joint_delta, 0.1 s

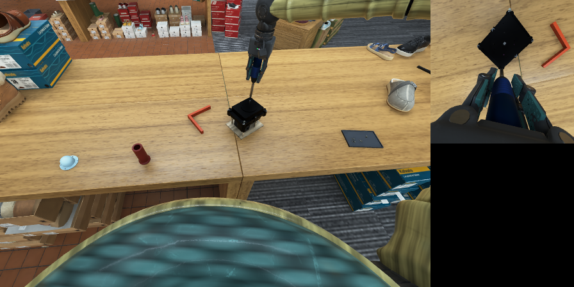R joints 120 32 58 94 -65 -73 -107, 797 -124 225, 2 2 -100, 36 93 2, 32. Torso joints 574. Base. Camera 123 4 653, 59 3 -81, 6 -100 0

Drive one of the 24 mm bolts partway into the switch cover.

R498499499497500502498468 B500500500
